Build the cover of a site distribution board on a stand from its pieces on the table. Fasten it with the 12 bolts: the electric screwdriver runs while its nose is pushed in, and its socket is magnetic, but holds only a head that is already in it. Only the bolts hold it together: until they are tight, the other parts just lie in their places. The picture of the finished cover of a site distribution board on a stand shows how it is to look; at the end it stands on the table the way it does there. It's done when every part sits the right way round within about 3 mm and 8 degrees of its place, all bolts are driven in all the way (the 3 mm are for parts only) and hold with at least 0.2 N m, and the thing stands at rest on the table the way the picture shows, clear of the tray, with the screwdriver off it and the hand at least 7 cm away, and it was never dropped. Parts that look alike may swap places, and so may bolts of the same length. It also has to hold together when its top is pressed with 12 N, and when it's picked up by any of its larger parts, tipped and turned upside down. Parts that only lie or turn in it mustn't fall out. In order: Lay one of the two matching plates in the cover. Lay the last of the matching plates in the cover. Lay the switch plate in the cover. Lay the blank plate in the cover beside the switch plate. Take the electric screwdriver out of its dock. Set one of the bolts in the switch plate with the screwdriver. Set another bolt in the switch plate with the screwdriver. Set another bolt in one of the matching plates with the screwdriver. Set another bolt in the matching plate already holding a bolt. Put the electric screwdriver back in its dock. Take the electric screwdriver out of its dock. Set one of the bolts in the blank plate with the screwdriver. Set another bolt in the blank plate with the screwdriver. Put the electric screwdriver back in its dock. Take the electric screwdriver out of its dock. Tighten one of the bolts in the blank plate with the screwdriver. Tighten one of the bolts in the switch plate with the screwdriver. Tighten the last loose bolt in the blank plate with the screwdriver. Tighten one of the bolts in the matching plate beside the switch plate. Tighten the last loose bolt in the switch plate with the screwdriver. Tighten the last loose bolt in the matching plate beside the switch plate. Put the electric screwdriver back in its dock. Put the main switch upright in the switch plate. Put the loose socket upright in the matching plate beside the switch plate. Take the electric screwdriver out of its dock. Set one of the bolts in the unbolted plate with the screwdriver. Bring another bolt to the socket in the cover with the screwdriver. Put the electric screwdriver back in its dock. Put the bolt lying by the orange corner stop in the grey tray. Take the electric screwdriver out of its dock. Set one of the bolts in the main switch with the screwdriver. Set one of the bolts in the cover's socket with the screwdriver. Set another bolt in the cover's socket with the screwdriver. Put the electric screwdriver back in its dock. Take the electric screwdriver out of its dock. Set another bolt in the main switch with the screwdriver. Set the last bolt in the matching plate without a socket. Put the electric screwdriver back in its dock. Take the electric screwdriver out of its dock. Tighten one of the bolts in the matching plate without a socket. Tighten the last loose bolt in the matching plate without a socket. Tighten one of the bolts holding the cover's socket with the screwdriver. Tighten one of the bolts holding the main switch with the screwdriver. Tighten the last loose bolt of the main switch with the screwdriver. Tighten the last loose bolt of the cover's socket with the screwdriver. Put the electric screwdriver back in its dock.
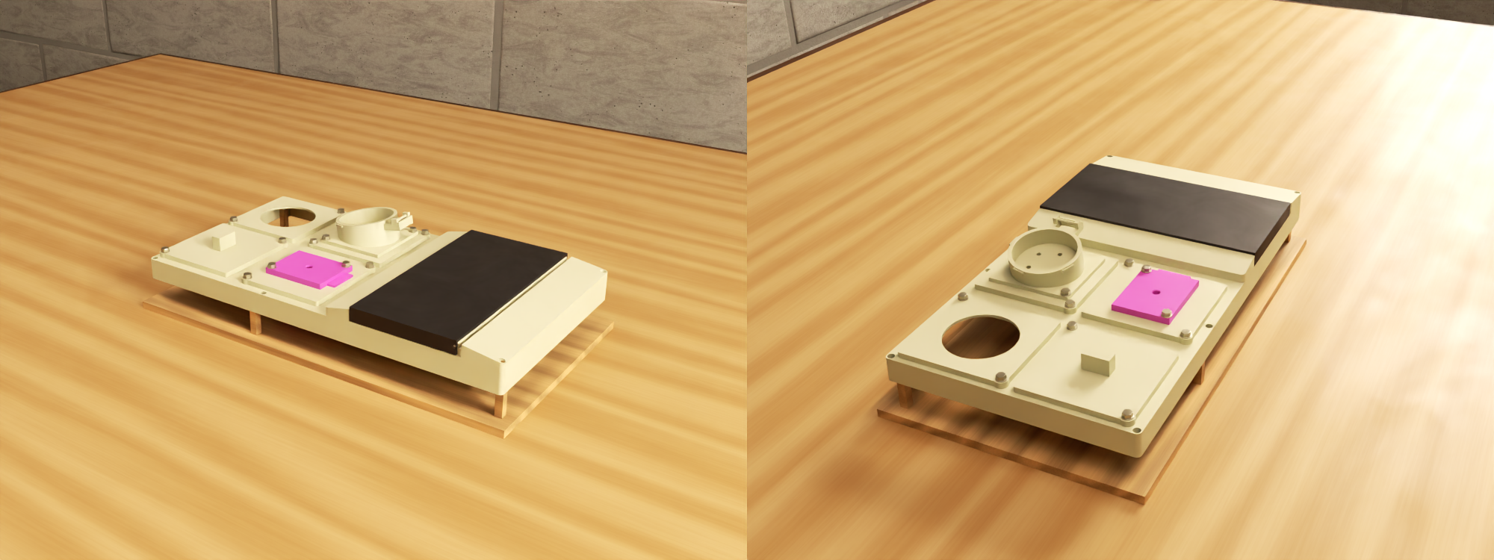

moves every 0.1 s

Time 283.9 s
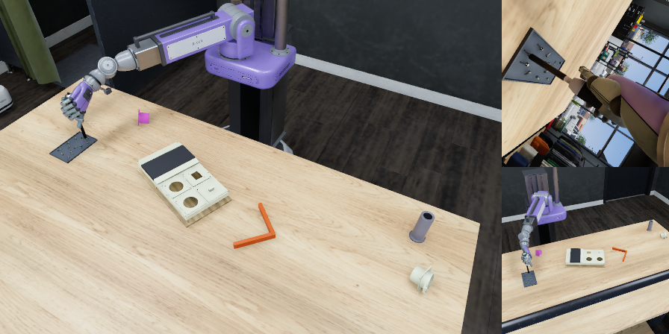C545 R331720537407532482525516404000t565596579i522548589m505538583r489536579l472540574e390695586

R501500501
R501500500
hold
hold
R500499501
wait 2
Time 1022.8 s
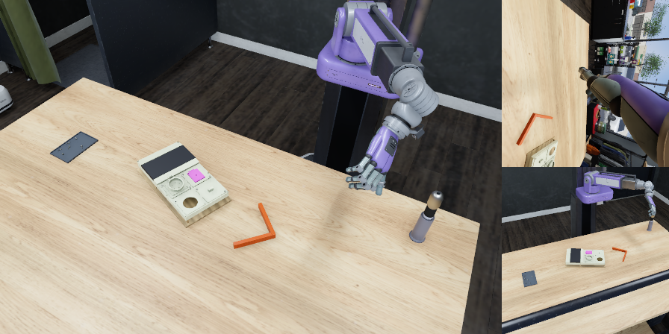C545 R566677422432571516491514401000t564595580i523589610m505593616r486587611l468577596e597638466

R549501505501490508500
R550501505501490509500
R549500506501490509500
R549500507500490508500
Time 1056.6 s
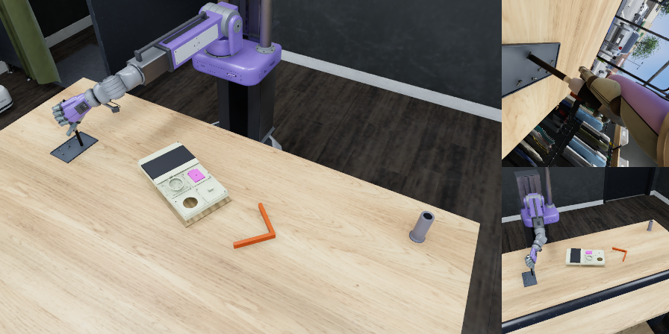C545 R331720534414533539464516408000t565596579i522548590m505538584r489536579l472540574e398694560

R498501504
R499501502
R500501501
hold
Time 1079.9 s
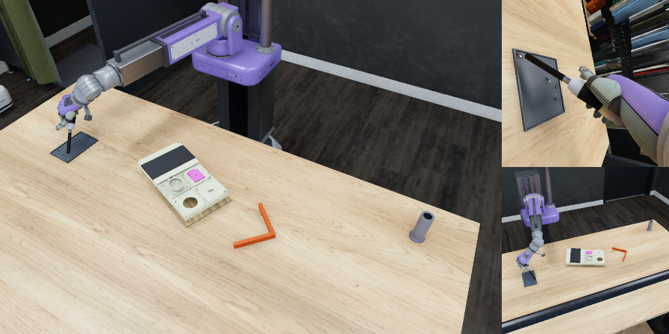C545 R337734544495589546400499490000t565596579i521546588m505537583r489535579l472540574e383688548

R493482486515491503500
R492484485514490503500
R493486483514490503500
R494486482514490503500
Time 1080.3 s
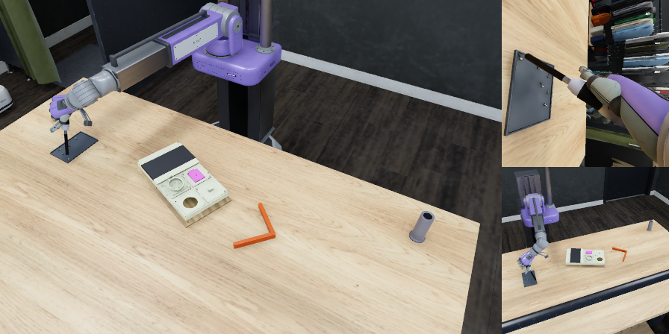C545 R333727538484576563403499476000t565596579i521546588m505537583r489535579l472540574e383687537

R495487482514491503500
R496488482514491503500
R496489481514491503500
R496490480514490503500i500498496
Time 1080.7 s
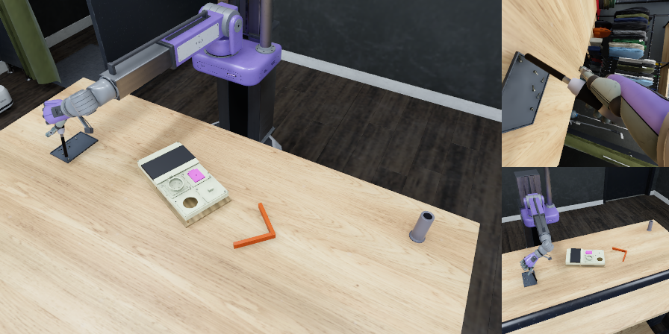C545 R331721530472560575407502463000t565596579i521546588m505537583r489535579l472540574e384688527

R497491479514490503500
R497493479514490503500
R498495479514491503500
R499496479513491503500
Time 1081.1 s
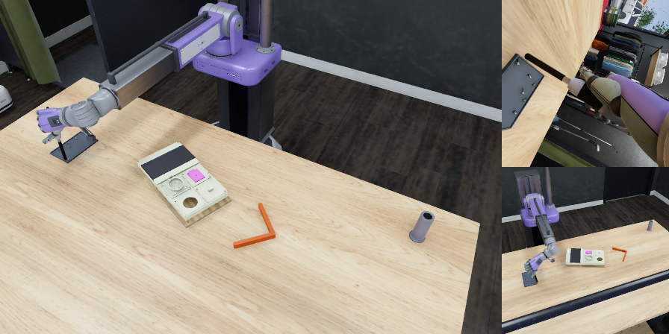C545 R329718521458542581413508451000t565596579i521546588m505537583r489535579l472540574e386691518

R500496482511492502500
R500497488508494501500
R501498494504497501500
R501499498
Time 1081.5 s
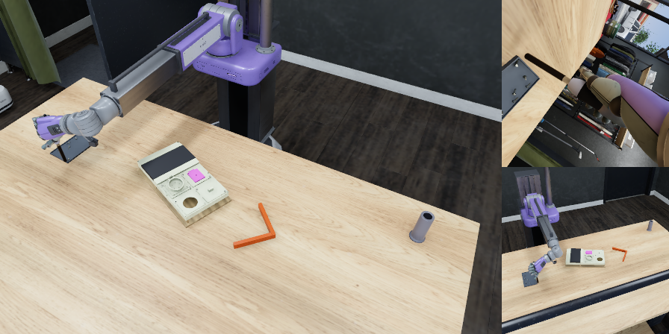C545 R329717515450530581417512445000t565596579i521546588m505537583r489535579l472540574e388694513

hold
R500499501500500499500
hold
hold
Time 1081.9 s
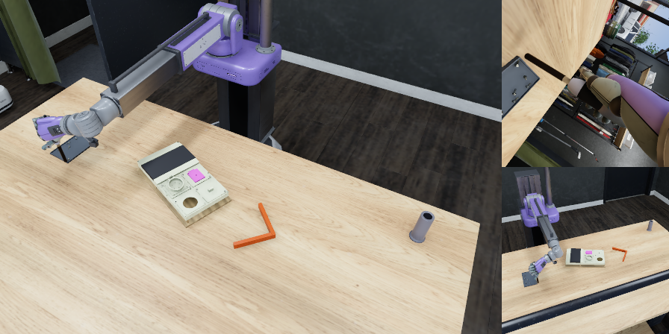C545 R329717515450530582417513445000t565596579i521546588m505537583r489535579l472540574e388694512

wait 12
R500499503
R500500506
R499502510
R499503514
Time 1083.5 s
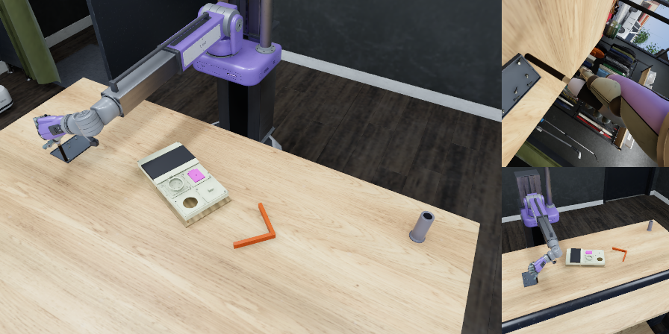C545 R329718517450530582417513445000t565596579i521546588m505537583r489535579l472540574e388695514

R499503514
R500502511
R500502507
R500502503
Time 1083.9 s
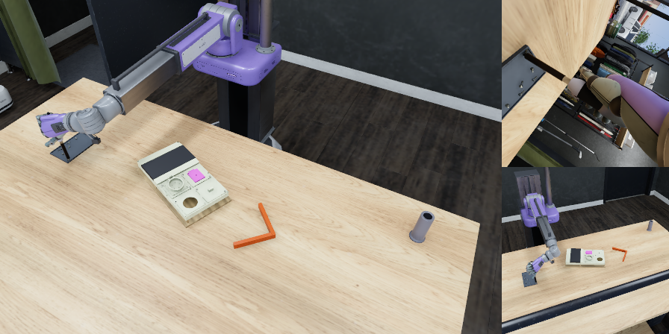C545 R328720521450530582417513445000t565596579i521546588m505537583r489535579l472540574e388696519

R499502501
hold
R500500501
hold
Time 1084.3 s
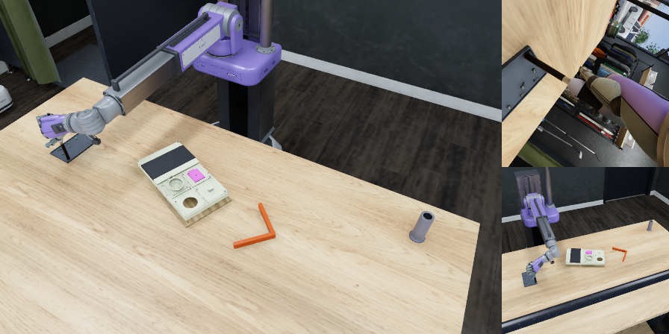C545 R328721521450530582417513445000t565596579i521545588m505537583r489535579l472540574e388697519

hold
Rm500499495
hold
hold
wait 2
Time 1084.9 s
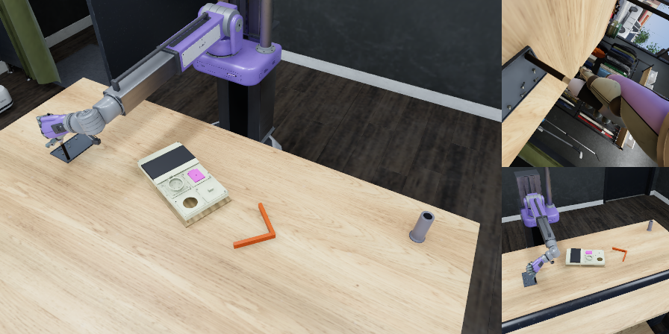C545 R328721521450530581417513445000t565596579i521545588m505537583r489535579l472540574e388697519

R502500501
R504500501
R503500499
R501499498
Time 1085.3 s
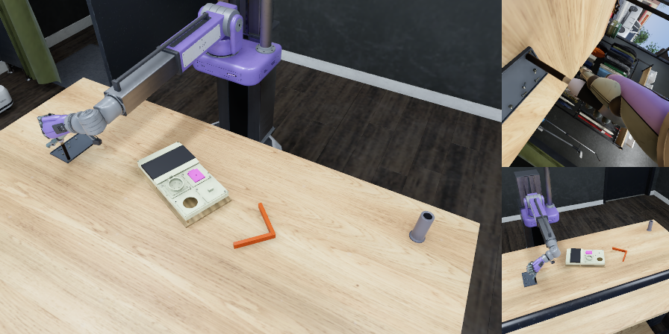C545 R329721521450530582417512445000t564596579i521546588m505537583r489535579l472540574e389697519

hold
R501498499
R501497499
R500496500
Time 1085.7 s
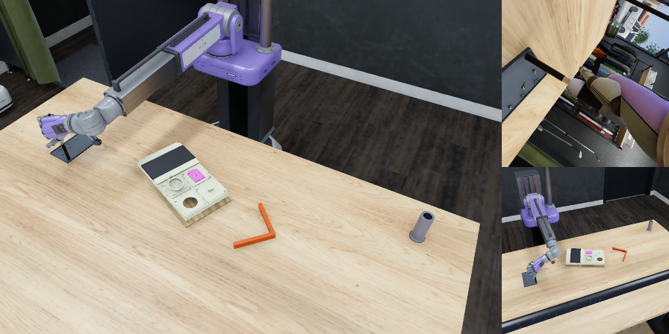C545 R329720520450529582417513445000t565596579i521545588m505537583r489535579l472540574e389697518

R500494501
R500494502498500500500
R500495505496501499500
R500498509494503498500
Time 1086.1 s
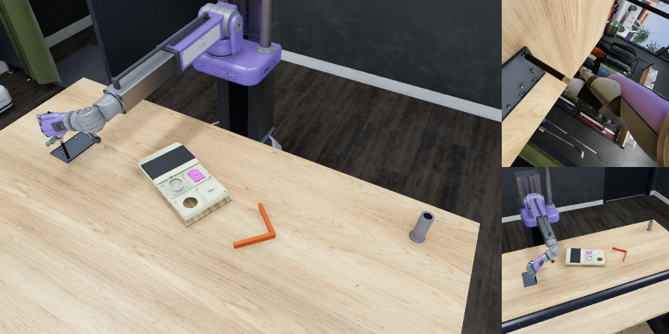C545 R329719521451533581417512446000t565596579i521545588m505537583r489535579l472540574e388695519

R500499514490506498500
R500501518487507497500
R500502521485508496500
R501504521485509496500
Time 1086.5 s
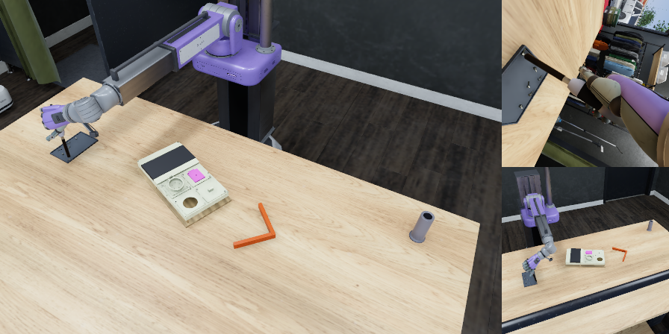C545 R330721529462549578412506453000t565596579i521545588m505537583r489535579l472540574e386691525

R501506520485509497500
R501508519485508497500
R502509518485508496500
R503510517485509496500
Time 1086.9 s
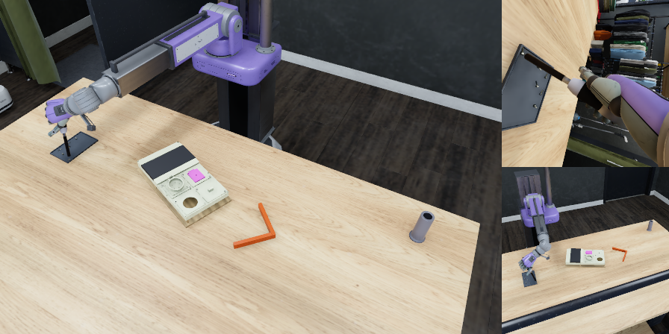C545 R331726536474567570407501464000t565596579i521545588m505537583r489535579l472540574e384689534

R504510517485509496500
R505511516485508496500
R506513516485508496500
R506514514485508496500
